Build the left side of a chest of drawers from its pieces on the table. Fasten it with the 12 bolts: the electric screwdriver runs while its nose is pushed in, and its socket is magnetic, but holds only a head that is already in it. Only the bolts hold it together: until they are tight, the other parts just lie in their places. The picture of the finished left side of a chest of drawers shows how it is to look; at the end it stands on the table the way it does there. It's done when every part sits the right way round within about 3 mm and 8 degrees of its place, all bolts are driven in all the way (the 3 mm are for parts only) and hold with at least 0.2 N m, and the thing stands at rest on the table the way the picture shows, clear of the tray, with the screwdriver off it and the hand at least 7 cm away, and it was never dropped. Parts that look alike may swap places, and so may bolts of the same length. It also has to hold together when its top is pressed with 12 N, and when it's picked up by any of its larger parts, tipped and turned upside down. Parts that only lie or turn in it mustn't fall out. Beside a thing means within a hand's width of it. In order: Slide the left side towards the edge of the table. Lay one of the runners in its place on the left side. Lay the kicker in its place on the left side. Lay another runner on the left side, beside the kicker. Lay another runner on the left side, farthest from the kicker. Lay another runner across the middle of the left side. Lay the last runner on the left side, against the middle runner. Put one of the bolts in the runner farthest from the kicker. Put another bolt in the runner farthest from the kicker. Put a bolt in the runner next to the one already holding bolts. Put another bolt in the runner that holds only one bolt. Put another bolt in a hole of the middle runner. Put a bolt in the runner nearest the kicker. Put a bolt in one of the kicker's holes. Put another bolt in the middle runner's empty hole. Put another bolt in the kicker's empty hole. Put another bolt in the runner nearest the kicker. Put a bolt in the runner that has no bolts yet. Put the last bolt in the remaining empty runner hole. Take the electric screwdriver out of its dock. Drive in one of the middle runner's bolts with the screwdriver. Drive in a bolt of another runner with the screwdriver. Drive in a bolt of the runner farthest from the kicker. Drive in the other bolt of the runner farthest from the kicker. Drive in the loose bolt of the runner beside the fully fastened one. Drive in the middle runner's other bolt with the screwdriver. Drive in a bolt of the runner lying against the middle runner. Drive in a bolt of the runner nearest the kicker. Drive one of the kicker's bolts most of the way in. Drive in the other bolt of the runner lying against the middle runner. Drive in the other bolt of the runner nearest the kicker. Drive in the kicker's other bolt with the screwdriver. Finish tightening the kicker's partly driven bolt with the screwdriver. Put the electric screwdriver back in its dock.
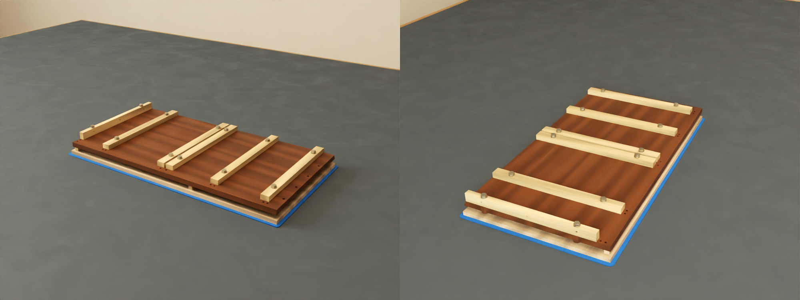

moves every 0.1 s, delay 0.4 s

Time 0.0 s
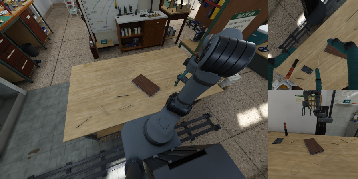C556 R589629351500600500404500471128e558538303

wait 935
R500503500
R500510500e500510500
R500519500e500520500
R500524500e500527499
R500525500e500527499
R500525500e499527500
R500520500e499523500
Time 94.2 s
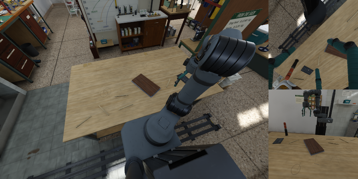C556 R588629351500600500404500471128e558538303

R500512500
hold
hold
hold
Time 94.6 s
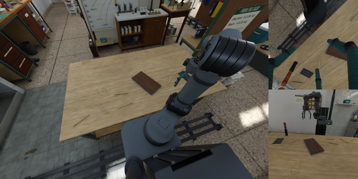C556 R588629351500600500404500471128e558538303

hold
hold
hold
hold
hold
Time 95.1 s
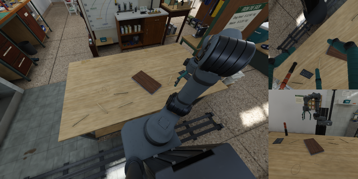C556 R589629351500600500404500471128e558538303

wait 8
R499500501500500500460
R495501506501503500460
R490503513501506500460
R484507522502509501460
R480510529503512501460
R476514533503513501460
R472516534503513502460
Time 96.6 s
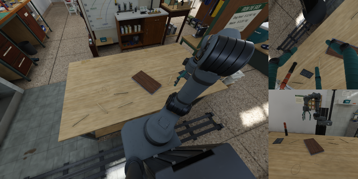C556 R586630354500600501403500476108e557538305

R471518535503513502460
R471518536504513502460
R471518537504513502460
R472518536504512501460
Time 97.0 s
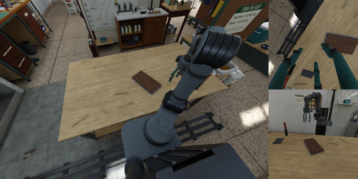C556 R575636369498600505400498497067e555539315

R473519537504512501460
R474518537504511502464
R474517537503511502500
R474517536503511502500
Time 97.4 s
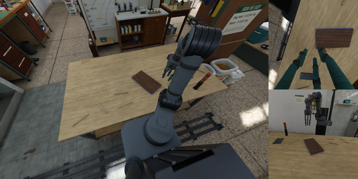C556 R564644382497600509401496513036e551541327

R473518536504511503500
R473518536504511503500
R473518536503510502500
R473519536503510502500
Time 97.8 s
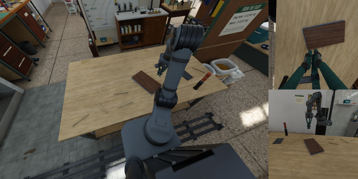C556 R553651398496599512405493530002e546545341

R472519536504510503500
R472518537504510503500
R472518536503510503500
R473519536503510503500
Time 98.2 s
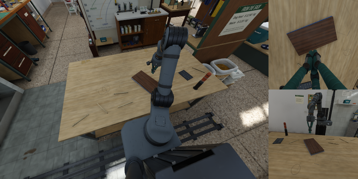C556 R541660413495599516411488544002e540552354

R473519537504510503500
R473518537504509503500
R473517537503508502500
R474517537503508502500
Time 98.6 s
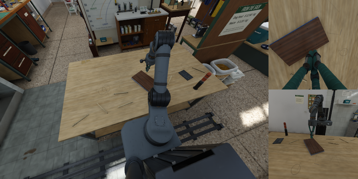C556 R528669430493598521420482558002e533561366

R476516535503507502500
R479515531503506502500
R484512524
R489510517502501501500
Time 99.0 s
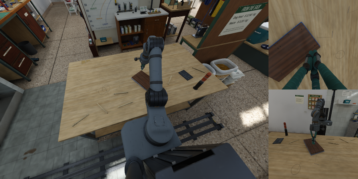C556 R517677445493597524429478567002e525574375

R495505510
hold
R500499501
hold
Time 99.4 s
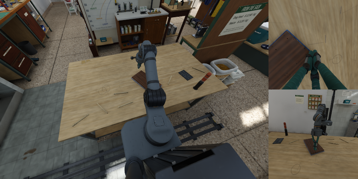C556 R511682454492596526432476569002e521587381

hold
hold
hold
hold
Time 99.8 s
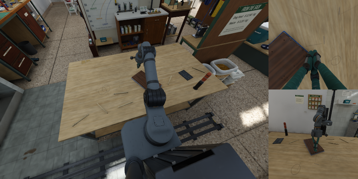C556 R510682455492596527432475569002e520588381

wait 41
R500505500
R500511498
R500521498
R501529498
R501529499
R500523500
R500514500
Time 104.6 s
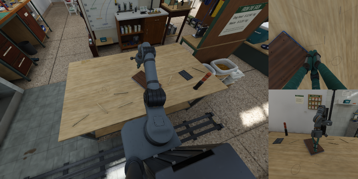C556 R510687454492596526432475569002e520590382

hold
hold
hold
hold
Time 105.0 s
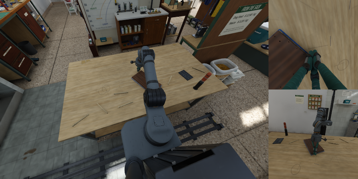C556 R510697454492596527432475569002e520596383

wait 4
R500500499
R501500498
R502500496
R503500495
R503500495
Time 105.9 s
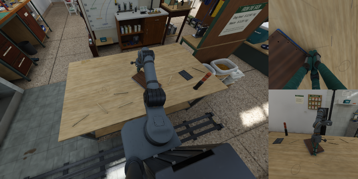C556 R510697454492596527432475569002e520596383

R501500495
R502500492498500499500
R504501488496500499500
R506501483494500499500
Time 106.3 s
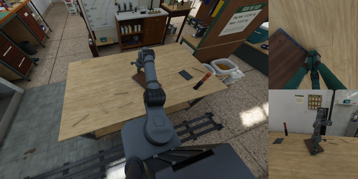C556 R511697452492596527432475569002e521594383

R508502480492500498500
R510503477491501497500
R512503476490501497500
R513503475490501497500
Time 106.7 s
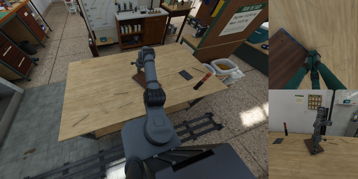C556 R511696451492596526432476569002e521592382

R513502475490501497500
R513502475490501497500
R512503476490501498500
R513503476491501498500
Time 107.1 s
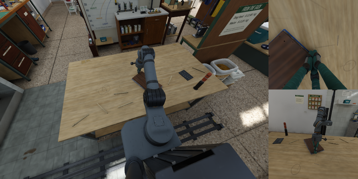C556 R512696445495598517431484570002e520592382

R513502476492501497500
R513502475492501497500
R513502476
R512502478
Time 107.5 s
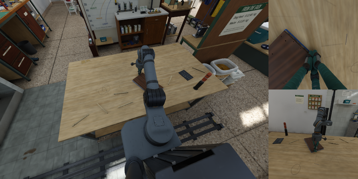C556 R514696440497600508430492571002e521593382

hold
R509502489
R507502497
R505501502
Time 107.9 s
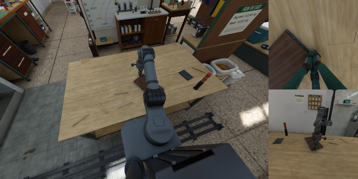C556 R516696434499600503430497571002e521590381

R504501508
R502501510
R499501507
hold
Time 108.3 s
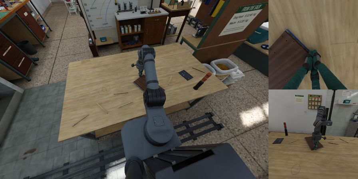C556 R516696434500600500431500572002e520593383

hold
hold
R500500500
hold
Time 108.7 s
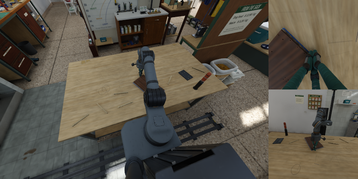C556 R516697437500600500431500572002e520597384

hold
hold
hold
R499496502
R499490504500500500532
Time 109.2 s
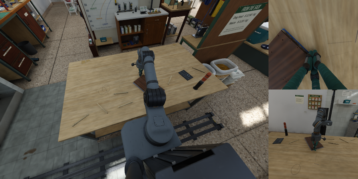C556 R516696437500600500431500572002e520597384

R500483504
R501477502501500500500
R501474499502500501500
R501475496
R501479496501500500500
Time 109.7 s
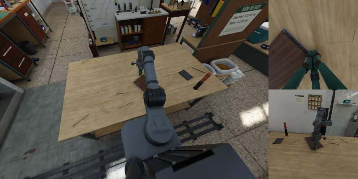C556 R516693438500600500431500572013e520596383

R501486496501500500500
R500493498
R500497499
hold
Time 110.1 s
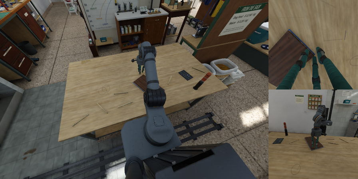C556 R516681437499600503431497572034e521586381

hold
hold
hold
hold
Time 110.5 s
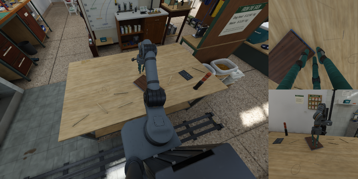C556 R516680436499600503431497572034e521583380

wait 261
B500498500
B500489500
B500476500
B501462500
B501452500
B500444500
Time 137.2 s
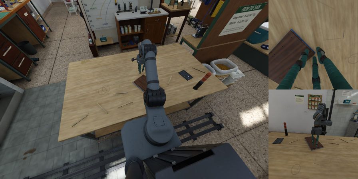C556 R517680436500600503431497572034e522583380

B501438501
B501436501
B500438500
B501443500
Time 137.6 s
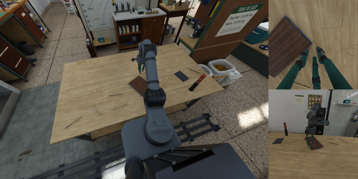C556 R517680436499600503431497572034e518584379

B501449500
B500459500
B500470500
B500484501
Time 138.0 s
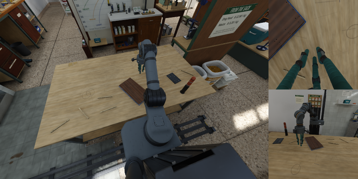C556 R516680436499600503431497572034e521584380

hold
hold
hold
hold
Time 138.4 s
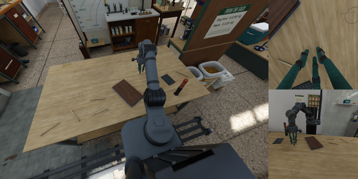C556 R516680436499600503431497572034e520584380

hold
hold
hold
hold
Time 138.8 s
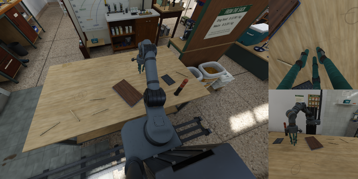C556 R516680436499600503431497572034e521584380

hold
hold
hold
hold
hold
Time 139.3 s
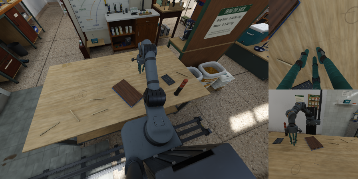C556 R516680436499600503431497572034e521584380

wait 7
R498496497
R494490493
R486487484500496500500
R478490475500491500500
R472493469500485499500
R470496465499479499500
R469498463499475499500
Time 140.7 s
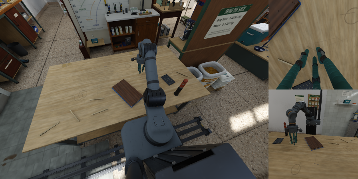C556 R515678434499600504431497572034e519578377

R469500462499473499500
R468501462499472499500
R468502462499472499500
R468502463499472499500
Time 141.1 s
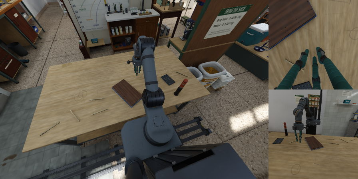C556 R503675421499600504414497552034e512567369

R467502463499471499500
R467502463498471499500
R467503463498471499500
R467503463499471500500
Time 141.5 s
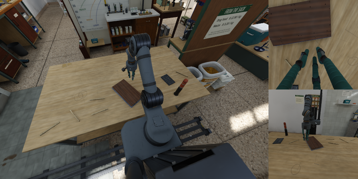C556 R487676402499600504400499507034e503560361

R467503464499470500500
R468502465499470499500
R469502465499471499500
R468502464499471500500
